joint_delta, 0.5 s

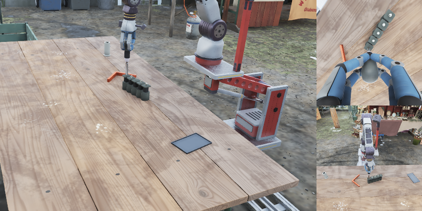R joints -4 25 101 -1 53 -46, 841 37 992, 3 -1 -100, 64 77 1, 0, tips 20 -6 143, 18 10 143, -18 12 145, -18 -11 145. Torso joints 380. Base. Camera 1535 1700 1544, -43 -79 -44, -89 44 7

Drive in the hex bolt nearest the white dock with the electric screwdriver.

R499514508499487502499t498524484i500461474m500459472r500543470
